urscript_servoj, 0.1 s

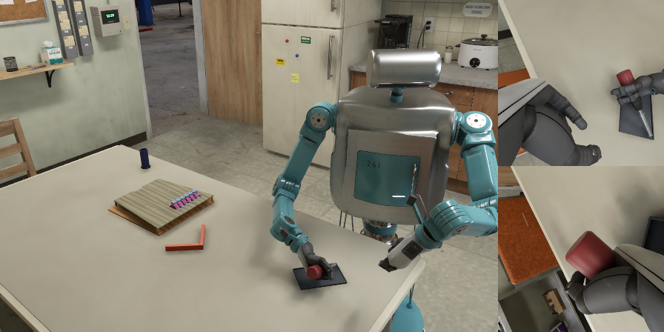R joints 14 23 -14 98 80 -56 92, 495 -91 86, 19 96 19, 42 10 -90, 0, tips 34 65 102, 20 39 65, 5 39 65. L joints 65 13 -37 75 70 -99 34, 510 35 178, -66 -34 -68, -74 44 50, 14, tips 15 -26 124, 15 -68 125, 7 -44 74. Torso joints 268. Base. Camera 1505 21 899, -85 -32 -43, -34 94 -3
servoj([0.2494, 0.3989, -0.2430, 1.7104, 1.3919, -0.9750, 1.6043]) # right
rq_move(255) # right
set_thumb([0.034, 0.065, 0.102]) # right
set_index([0.020, 0.039, 0.065]) # right
set_middle([0.005, 0.039, 0.065]) # right
servoj([1.1286, 0.2183, -0.6384, 1.3115, 1.2198, -1.7221, 0.5996]) # left
rq_move(217) # left
set_thumb([0.015, -0.026, 0.124]) # left
set_index([0.015, -0.068, 0.125]) # left
set_middle([0.007, -0.044, 0.074]) # left
set_torso([0.268])
set_base([0.000, 0.000, 0.0000])

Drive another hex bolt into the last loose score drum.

servoj([0.2495, 0.4004, -0.2442, 1.7143, 1.3864, -0.9743, 1.6092]) # right
set_thumb([0.034, 0.066, 0.102]) # right
set_index([0.021, 0.047, 0.057]) # right
set_middle([0.005, 0.047, 0.057]) # right
servoj([1.1281, 0.2186, -0.6382, 1.3126, 1.2198, -1.7222, 0.6000]) # left
set_thumb([0.015, -0.027, 0.124]) # left
set_middle([0.006, -0.044, 0.074]) # left
